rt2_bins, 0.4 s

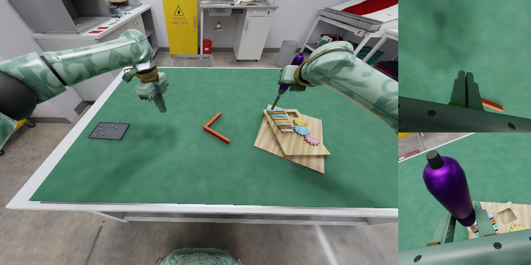R 692 -335 191, 76 -17 -63, -21 -98 1, 31. L 627 145 115, -6 -15 -99, 91 -41 0, 2. Base. Head 0 50. Camera 214 0 455, 65 0 -76, 0 -100 0

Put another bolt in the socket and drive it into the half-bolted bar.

0 127 130 132 132 130 126 254 128 128 128 128 128 128 255 128 128 128 128 128
